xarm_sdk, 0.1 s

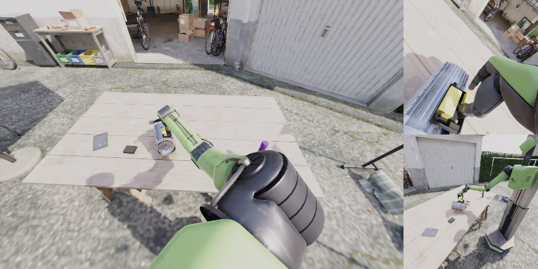R 665 -350 189, 3 -1 -100, 88 -47 4, 20, tips 15 22 124, 15 70 126, 7 43 73, -10 41 65. Base. Head -48 50. Camera 102 -57 813, 43 -48 -77, -74 -67 0
arm.set_servo_cartesian([665.2, -349.7, 189.3, 178.0, -0.2, 61.9])
arm.set_gripper_position(174)
arm.move_thumb(15.2, 22.1, 124.3)
arm.move_index(15.1, 69.9, 125.9)
arm.move_middle(6.6, 43.5, 72.9)
arm.move_ring(-9.8, 40.7, 65.0)
base.move(0.0, 0.0, 0.0)
head.move(-48.0, 49.9)

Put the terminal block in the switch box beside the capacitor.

arm.set_servo_cartesian([661.6, -356.2, 206.3, 177.7, 0.7, 61.4])
arm.set_gripper_position(175)
arm.move_thumb(13.7, 22.6, 124.3)
arm.move_index(15.0, 70.1, 125.9)
arm.move_ring(-9.8, 40.7, 65.1)
head.move(-47.9, 50.0)
